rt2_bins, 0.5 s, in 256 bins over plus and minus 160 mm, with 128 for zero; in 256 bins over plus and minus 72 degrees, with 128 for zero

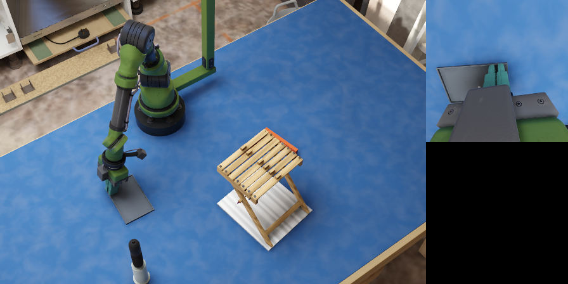R 167 -278 18, 1 -20 -98, -100 -5 0, 6. Camera 1139 -574 1605, -48 33 -81, 57 82 0

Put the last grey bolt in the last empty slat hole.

0 129 129 143 128 129 129 254
